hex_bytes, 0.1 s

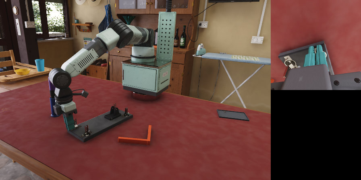R -275 442 768, 7 99 7, -67 0 74, 6. Camera 1240, 1 33 94, 100 -2 0

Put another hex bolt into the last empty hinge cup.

8028068008057A680EFFF
